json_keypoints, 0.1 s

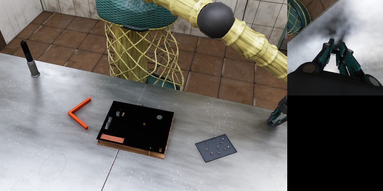R 848 -297 794, -23 -4 -97, 84 -51 -18, 17. Base. Camera 759 -1252 1762, -37 58 -73, 84 53 0
{"arm": {"points": [876.0, -291.8, 911.0, 832.3, -287.7, 797.8, 863.8, -306.6, 791.1]}, "base": [0.0, 0.0, 0.000]}

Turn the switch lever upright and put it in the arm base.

{"arm": {"points": [868.8, -299.6, 919.9, 838.1, -293.5, 803.6, 855.1, -303.6, 800.3]}}
